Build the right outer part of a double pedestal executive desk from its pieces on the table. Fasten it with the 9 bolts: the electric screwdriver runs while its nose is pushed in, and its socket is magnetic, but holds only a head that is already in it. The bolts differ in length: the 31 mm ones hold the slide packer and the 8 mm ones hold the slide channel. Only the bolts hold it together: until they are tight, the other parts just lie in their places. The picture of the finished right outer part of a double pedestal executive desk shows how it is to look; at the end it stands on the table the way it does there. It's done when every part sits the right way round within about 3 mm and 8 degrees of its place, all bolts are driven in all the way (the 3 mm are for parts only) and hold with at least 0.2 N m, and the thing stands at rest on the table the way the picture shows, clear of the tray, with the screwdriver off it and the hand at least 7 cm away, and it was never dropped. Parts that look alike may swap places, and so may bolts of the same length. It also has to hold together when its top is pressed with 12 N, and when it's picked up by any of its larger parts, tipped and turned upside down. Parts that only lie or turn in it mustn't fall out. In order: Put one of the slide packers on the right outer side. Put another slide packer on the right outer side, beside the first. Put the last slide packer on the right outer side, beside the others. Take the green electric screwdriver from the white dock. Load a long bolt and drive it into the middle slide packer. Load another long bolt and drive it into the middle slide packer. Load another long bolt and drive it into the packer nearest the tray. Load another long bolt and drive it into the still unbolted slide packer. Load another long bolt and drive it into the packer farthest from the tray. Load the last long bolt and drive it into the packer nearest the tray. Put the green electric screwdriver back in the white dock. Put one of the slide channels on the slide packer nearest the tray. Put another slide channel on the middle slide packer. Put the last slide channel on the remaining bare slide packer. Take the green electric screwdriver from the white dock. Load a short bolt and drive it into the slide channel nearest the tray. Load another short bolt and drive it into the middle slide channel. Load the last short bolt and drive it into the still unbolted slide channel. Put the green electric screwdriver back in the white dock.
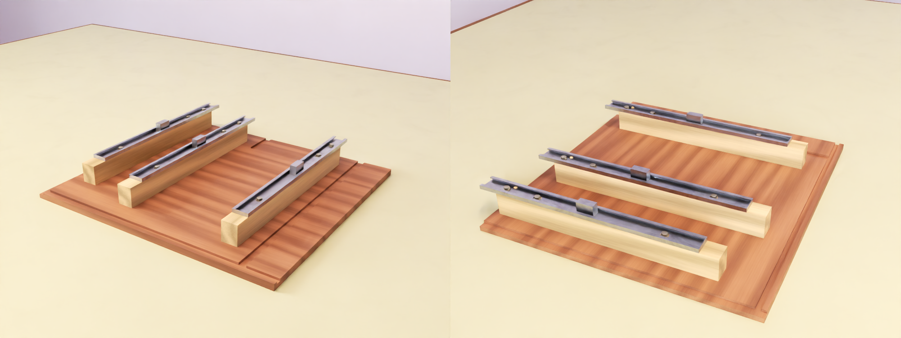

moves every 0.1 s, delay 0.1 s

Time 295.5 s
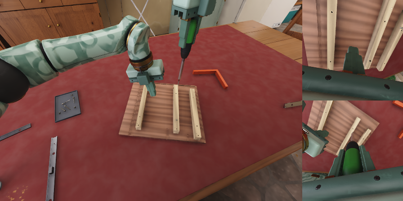C550 R528549346500600499580501561030e583509303 L503591333525597495595474484000e429539295 E492550

R500507500 L501513499
R500514500 L501521499
R500518499 L502527499
R500518499 L502530499
R501515499 L501527499
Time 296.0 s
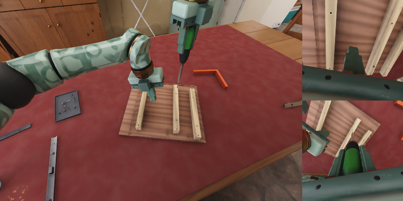C550 R528555347500600499580501561030e584513304 L503600333525597495595475484000e430545295 E492550

R501510500501500500500 L501520499
R500505499 L501512499
R500501499 L500505500
L499502500
hold
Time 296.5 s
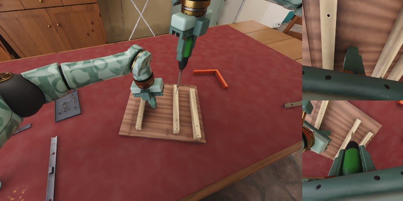C550 R528561347500600500580500561030e585516304 L504610333525597495595474484000e431550294 E492550

hold
hold
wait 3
L499502500500500500500
hold
hold
